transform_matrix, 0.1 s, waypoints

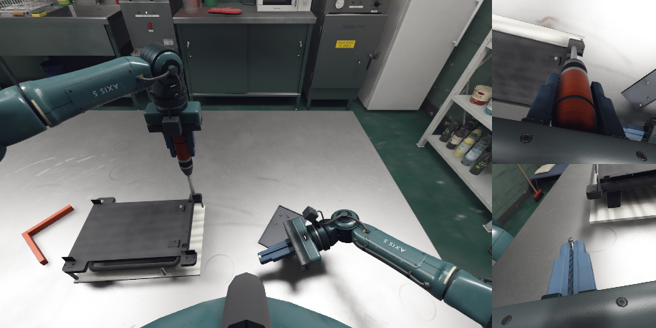R 362 -42 836, -25 93 -26, 97 26 1, 2. L 547 154 1010, 0 0 -100, 7 -100 0, 34. Base. Head 0 44. Camera 112 0 1385, 72 0 -69, 0 -100 0
right matrix: -0.074 0.965 -0.250 0.362 0.250 0.260 0.933 -0.042 0.965 0.007 -0.260 0.836; gripper: 0.002
left matrix: 0.998 0.069 -0.003 0.547 0.069 -0.998 0.002 0.154 -0.003 -0.003 -1.000 1.010; gripper: 0.034
base: 0.000 0.000 0.000
head: 0.001 0.767

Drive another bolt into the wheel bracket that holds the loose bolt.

right matrix: -0.074 0.966 -0.250 0.362 0.250 0.260 0.932 -0.042 0.965 0.006 -0.261 0.835; gripper: 0.004
left matrix: 0.998 0.069 -0.007 0.547 0.069 -0.998 0.002 0.154 -0.007 -0.003 -1.000 1.022; gripper: 0.024
base: 0.000 -0.001 0.000
head: 0.003 0.761
